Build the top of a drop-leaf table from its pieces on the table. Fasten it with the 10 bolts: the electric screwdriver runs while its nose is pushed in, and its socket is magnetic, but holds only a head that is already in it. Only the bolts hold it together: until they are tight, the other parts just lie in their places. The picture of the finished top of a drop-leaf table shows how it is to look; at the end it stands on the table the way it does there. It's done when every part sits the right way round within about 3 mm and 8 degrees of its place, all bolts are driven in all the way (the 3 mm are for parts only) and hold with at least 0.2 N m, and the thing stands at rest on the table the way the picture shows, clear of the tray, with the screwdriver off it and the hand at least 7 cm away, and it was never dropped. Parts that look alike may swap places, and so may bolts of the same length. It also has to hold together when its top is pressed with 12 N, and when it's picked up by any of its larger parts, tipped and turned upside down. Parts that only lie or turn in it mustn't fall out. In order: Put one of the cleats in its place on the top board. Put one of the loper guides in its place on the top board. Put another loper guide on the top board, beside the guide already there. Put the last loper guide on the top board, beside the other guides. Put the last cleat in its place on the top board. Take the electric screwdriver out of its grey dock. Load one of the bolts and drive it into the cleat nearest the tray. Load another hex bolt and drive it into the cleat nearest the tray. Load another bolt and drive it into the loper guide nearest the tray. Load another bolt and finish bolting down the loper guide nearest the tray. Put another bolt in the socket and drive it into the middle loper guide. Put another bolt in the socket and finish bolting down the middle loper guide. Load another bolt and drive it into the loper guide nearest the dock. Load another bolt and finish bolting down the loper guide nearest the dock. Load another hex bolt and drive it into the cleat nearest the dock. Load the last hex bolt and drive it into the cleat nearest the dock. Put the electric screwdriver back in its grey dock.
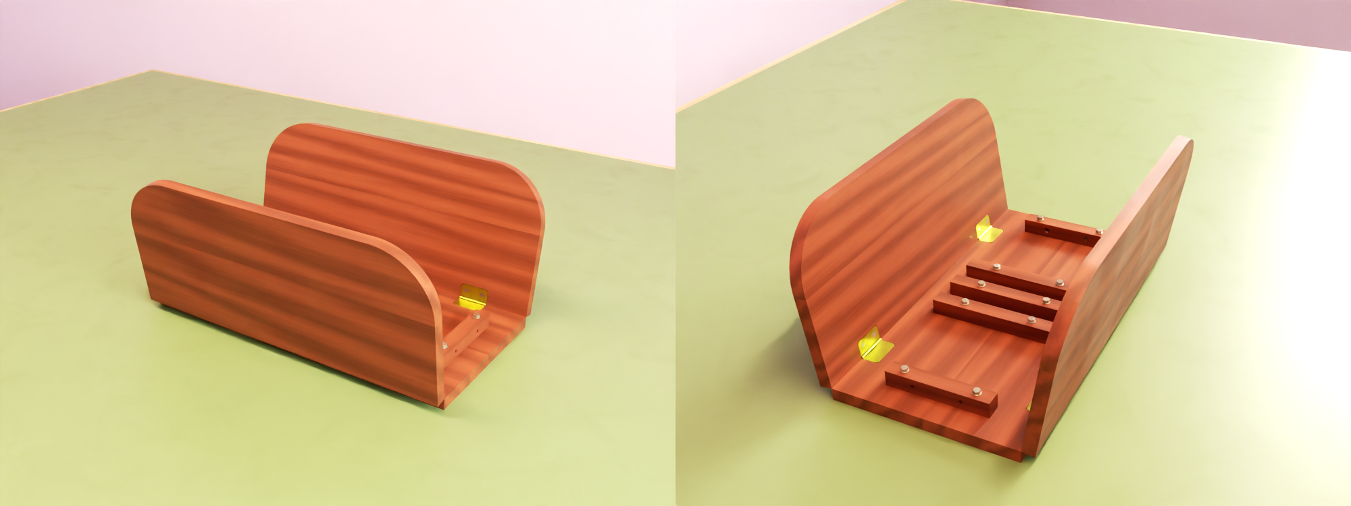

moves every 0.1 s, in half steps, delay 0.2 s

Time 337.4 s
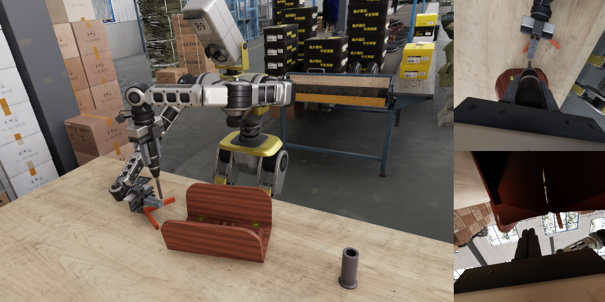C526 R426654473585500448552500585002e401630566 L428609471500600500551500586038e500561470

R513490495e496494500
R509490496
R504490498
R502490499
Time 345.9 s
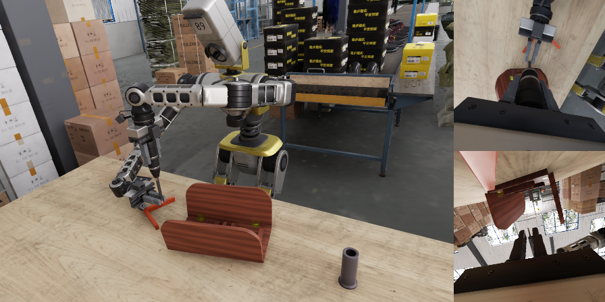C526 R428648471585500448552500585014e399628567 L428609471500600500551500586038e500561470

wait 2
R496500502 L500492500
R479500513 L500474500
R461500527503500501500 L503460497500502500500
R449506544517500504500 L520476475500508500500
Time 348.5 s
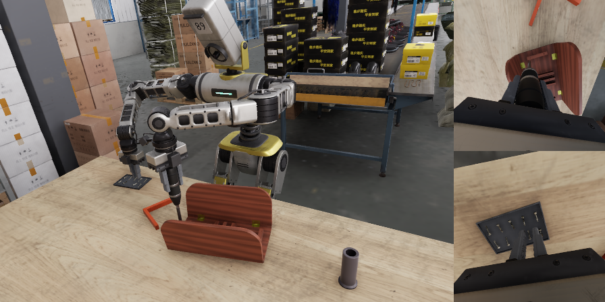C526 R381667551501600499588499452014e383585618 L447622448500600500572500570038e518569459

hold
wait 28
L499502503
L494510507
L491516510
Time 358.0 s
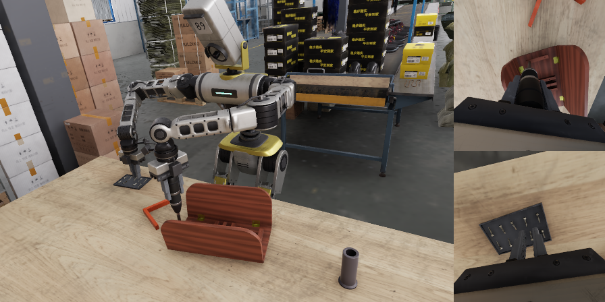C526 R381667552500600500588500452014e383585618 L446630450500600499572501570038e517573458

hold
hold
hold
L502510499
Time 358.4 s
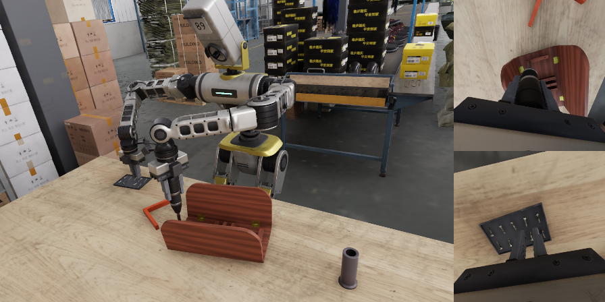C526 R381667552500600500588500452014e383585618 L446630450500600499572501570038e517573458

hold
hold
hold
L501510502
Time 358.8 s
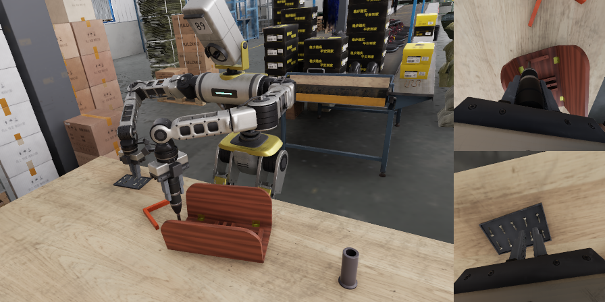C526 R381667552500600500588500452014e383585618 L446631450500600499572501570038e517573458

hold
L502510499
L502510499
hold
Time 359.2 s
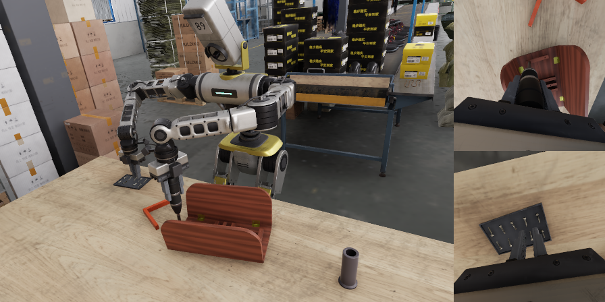C526 R381667552500600500588500452014e383585618 L446631450500600499572501570038e517573458

L502512499
hold
hold
hold
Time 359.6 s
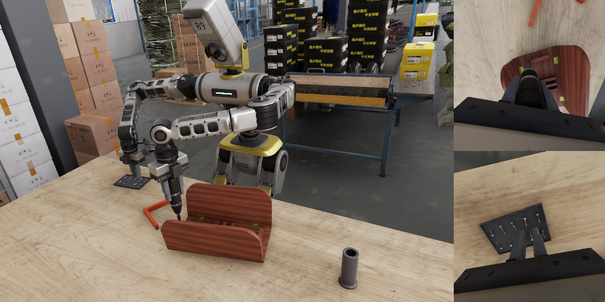C526 R381667552500600500588500452014e383585618 L446631450500600499572501570038e517573458

hold
L503512501
hold
hold
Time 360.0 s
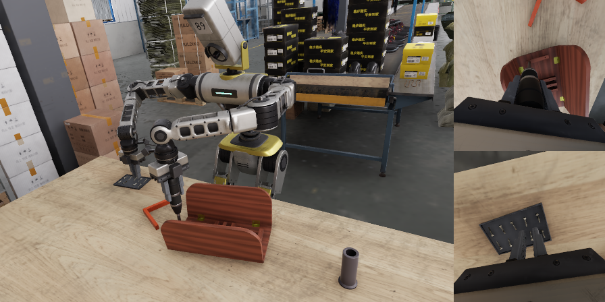C526 R381667552500600500588500452014e383585618 L446631450500600500572501570038e517574458

L502510499
hold
L500512500
hold
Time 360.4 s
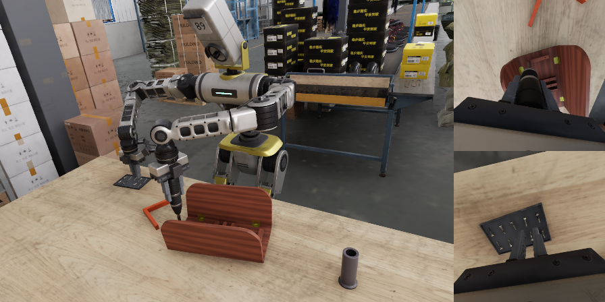C526 R381667552500600500588500452014e383585618 L446631450500600499572501570038e518574458

hold
hold
hold
hold
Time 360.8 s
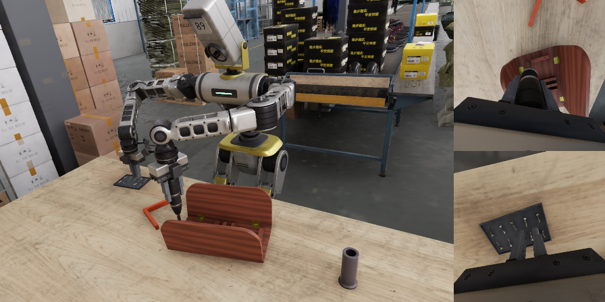C526 R381667552500600500588500452014e383585618 L446632450500600499572500570038e517574458

hold
L503512501
hold
hold
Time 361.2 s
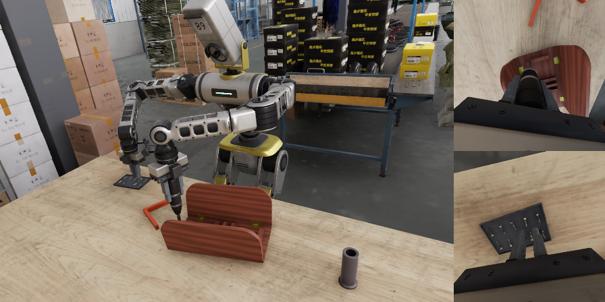C526 R381667552500600500588500452014e383585618 L446632450500600499572500570038e517574458

L502510499
hold
L502512499
hold
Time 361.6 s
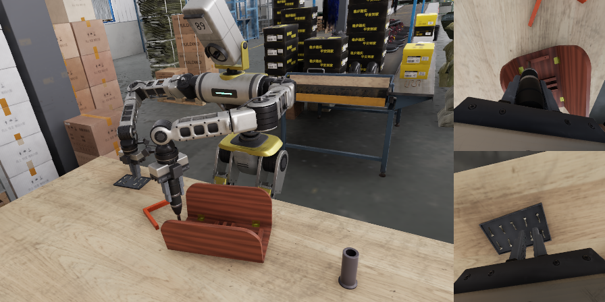C526 R381667552500600500588500452014e383585618 L446632450500600499572501570038e517574458

hold
hold
hold
hold
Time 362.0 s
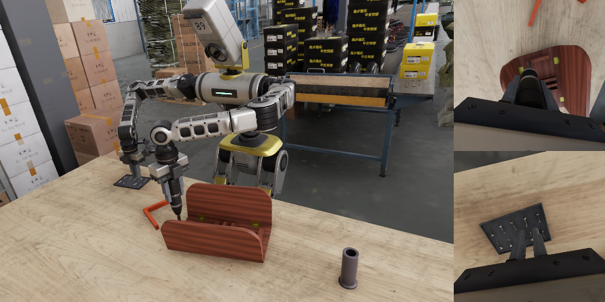C526 R381667552500600500588500452014e383585618 L446632450500600499572501570038e517574458

hold
L502512499
hold
hold
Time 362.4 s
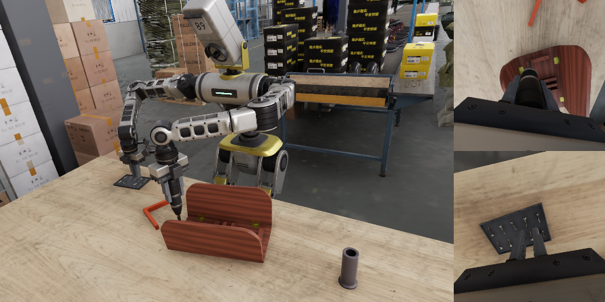C526 R381667552500600500588500452014e383585618 L446632450500600499572501570038e517574458

hold
hold
hold
hold
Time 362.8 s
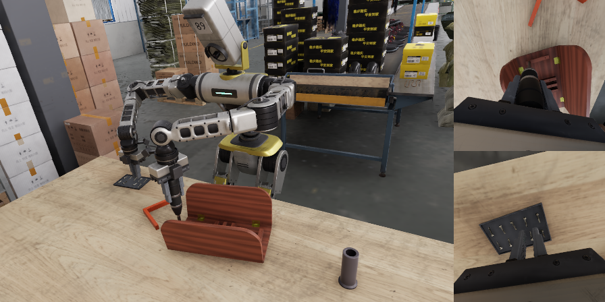C526 R381667552500600500588500452014e383585618 L446632450500600500571500570038e517574458

hold
hold
hold
hold
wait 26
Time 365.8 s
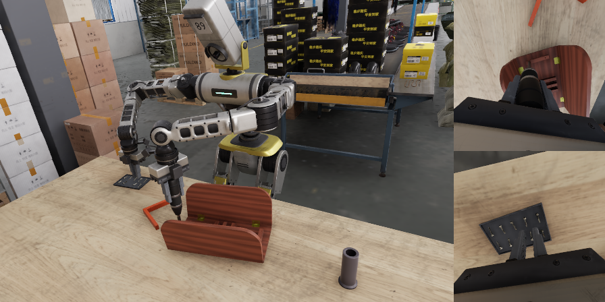C526 R381667552500600500588500452014e383585618 L446632450500600500572501570038e517574458

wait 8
R498502496
R498506494
R495508493
R495510493
R497508493
R497508493
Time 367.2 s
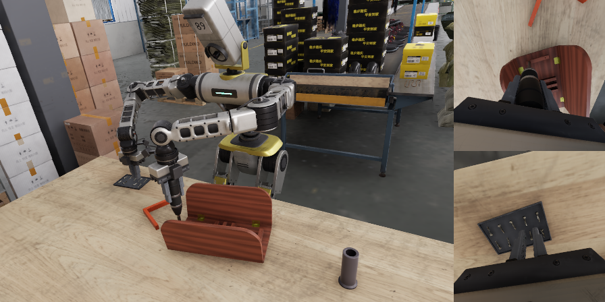C526 R380668551500600500587500452014e382586617 L446632450500600500572501570038e517574458

R494508491500502500500
R494508491
R497508493
R498510494
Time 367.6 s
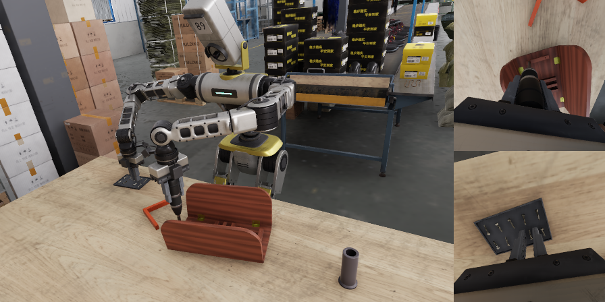C526 R379670549500600500587500451014e382588616 L446632450500600499572501570038e517574458

R497512499
R497512499
R499512498
R499512498
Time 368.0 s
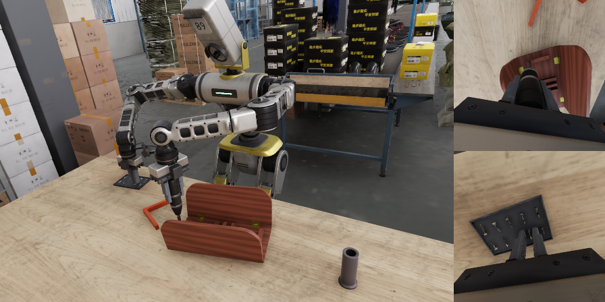C526 R379672548500600500587500451014e382589614 L446632450500600500572500570038e517574458

R499512498
R499512498
R500500500
hold
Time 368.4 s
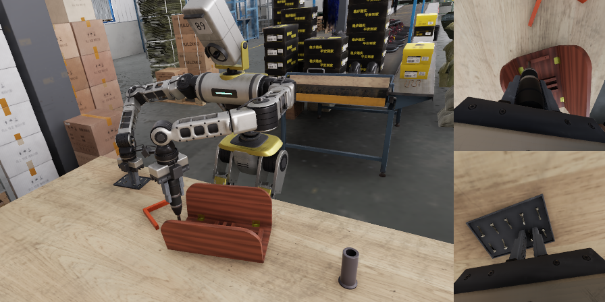C526 R378674548500600500587500451014e381590614 L446632450500600499572501570038e517574458

hold
hold
hold
hold
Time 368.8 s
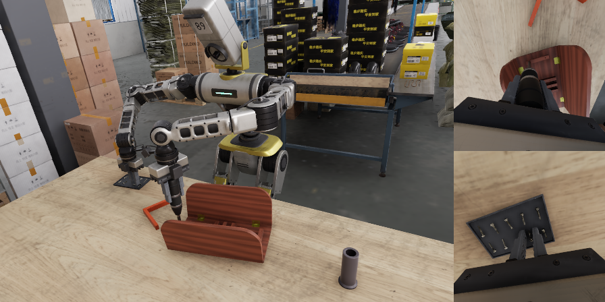C526 R378674548500600500587500451014e381590614 L446632450500600500572501570038e517574458

R499500498500500500486
L503512501
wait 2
R500502500 L502512499
hold
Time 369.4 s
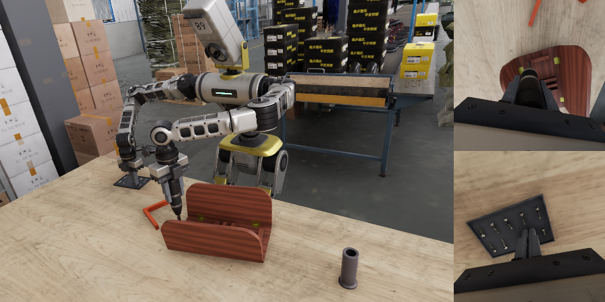C526 R378674548500600500587500451002e381590614 L446632450500600499572501570038e517574458

hold
hold
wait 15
R501490497 L502506499
R501468497 L502494499
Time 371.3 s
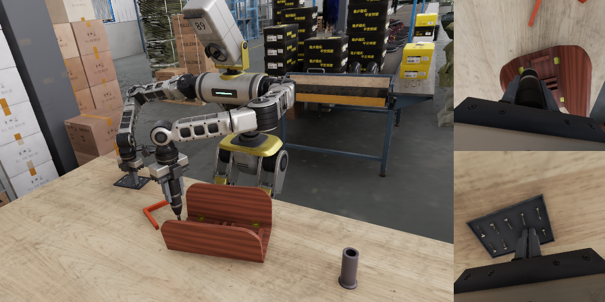C526 R378674548500600500587500451002e381590614 L446632450500600499572501570038e517574458

R511458480494490491500 L502478499
R529464454485474478500 L502464499
R545474434475460469500 L498446505
R553484423467454466500 L487442516500496500500
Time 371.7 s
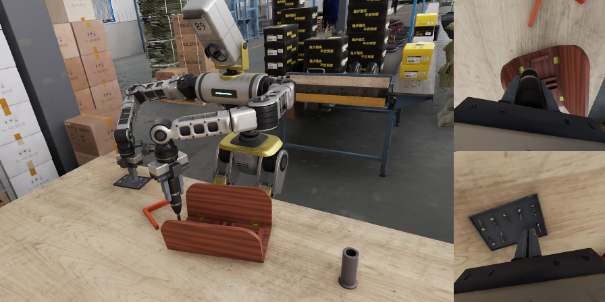C526 R380668545505600497590494456002e382589615 L446630449500600500572500570038e518573458

R556490415462454464500 L480448525500492500500
R555490413458454465500 L472456533500488500500
R554488414455456469500 L469464536500488500500
R554488415452460472500 L470466538500488500500
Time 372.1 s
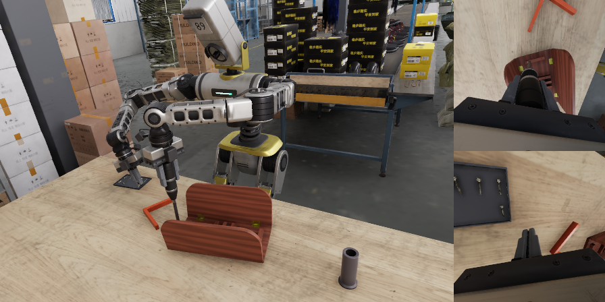C526 R392664527535591479593463493002e380593609 L443618453501600500569500573038e515568460

R554486415446462474500 L472468537500488500500
R555486417443464476500 L469468536500488500500
R553486418441468476500 L469468536500486500500
R551486419440472479500 L470466538499486503500
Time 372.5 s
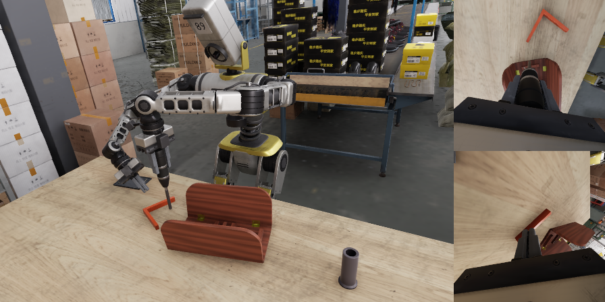C526 R404661509561570463579451537002e381602599 L436611461501600500562500579038e508564464

R551484417436476481500 L473474535499488503500
R551482419434480481500 L477488529500490500500
R550482421435484483500 L482502520500494500500
R547482425438490484500 L491512510
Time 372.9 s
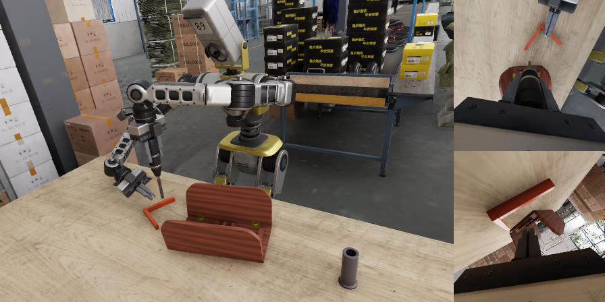C526 R415658490579538452560466572002e386617587 L430606469500600500553500585038e502560469

R539484437445494486500 L499514503500498500500
R529488454457498489500
R517492472474500495500
R508496488 L501498502
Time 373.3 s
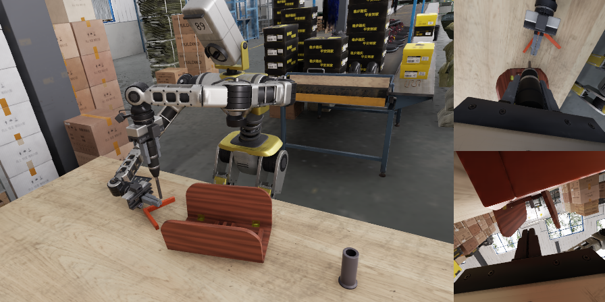C526 R424654475585505448552494585002e398629571 L428608471500600500551500586038e500561470

hold
R501500502500500500500
hold
hold
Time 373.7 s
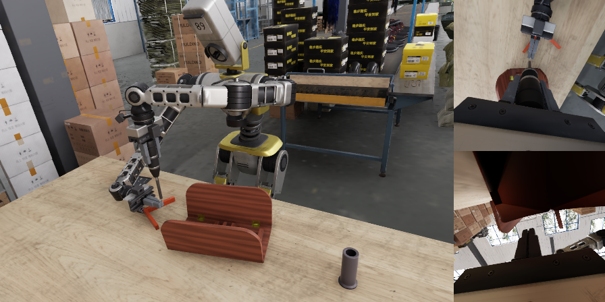C526 R426654473585500448552500585002e401631566 L428608471500600500551500586038e500562470

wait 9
R500500500
hold
hold
hold
hold
R500500500500500500509
R505498496
R510494492
R513490490
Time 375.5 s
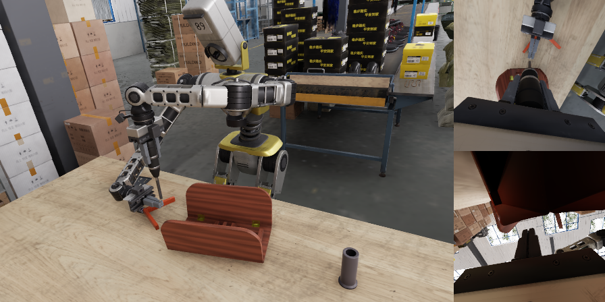C526 R426654473585500448552500585002e402631566 L428608471500600500551500586038e500562470

R511488491
R507490495
R502490499
R500490500
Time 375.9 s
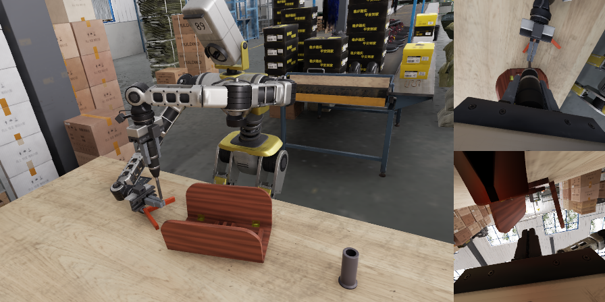C526 R428652471585500448552500585002e402631566 L428608471500600500551500586038e500562470

R500490500
R500484500
R497472499
R497474499
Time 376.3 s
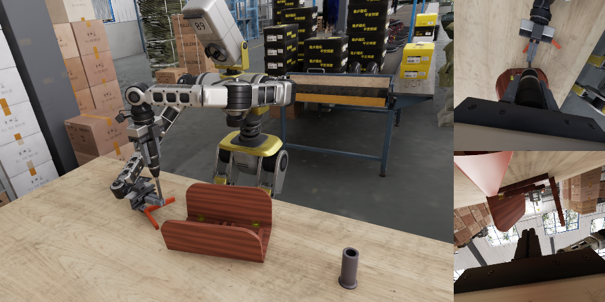C526 R429650471585501448552500585002e401630566 L428608471500600500551500586038e500561470

hold
R500490500
hold
R502498499
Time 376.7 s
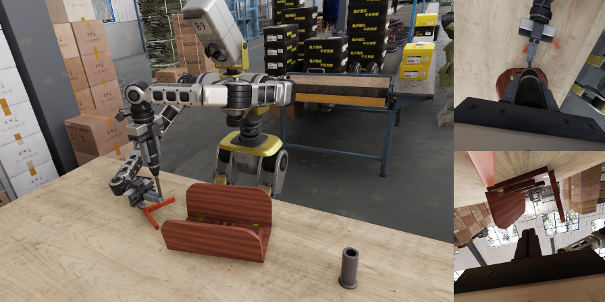C526 R428647471585501448552500585002e400629567 L428607471500600500551500586038e500561470

R502506499
R502510499
hold
hold
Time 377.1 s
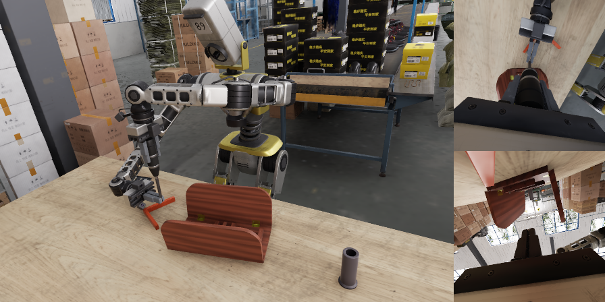C526 R428648471585500448552500585003e400630567 L428607471500600500551500586038e500561470

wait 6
R500498500
hold
hold
hold
R500498500499500498500
hold
hold
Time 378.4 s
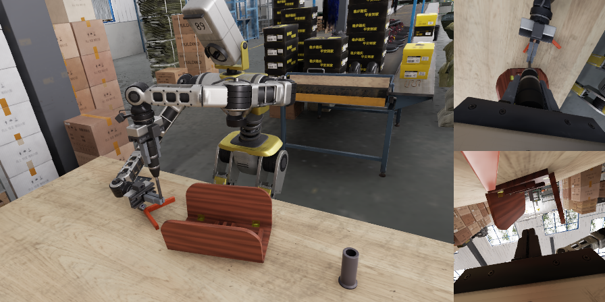C526 R429648471585501448552500585002e401630567 L428608471500600499551501586038e500561470

hold
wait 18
R500500500500500500515
R500500500500500500512
hold
